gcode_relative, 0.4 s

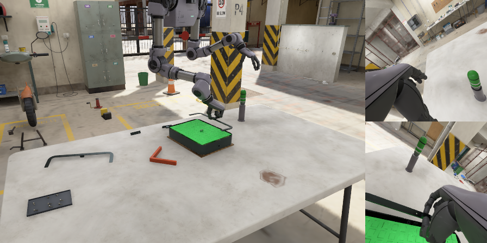R 372 -201 102, -4 3 -100, 66 75 0, 0, tips 16 37 108, 22 55 109, 5 45 64, -12 42 57, -27 39 52. L 400 270 320, 8 -2 -100, -98 17 -9, 96, tips 15 13 122, 26 -106 124, 5 -106 125, -16 -106 122, -40 -102 103. Base. Camera 914 -1501 641, -47 81 -37, 87 50 -1

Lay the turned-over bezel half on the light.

T1 G91 G1 X-1.1 Y-0.8 Z-19.3 A0.0 B0.0 C0.0 S0.3
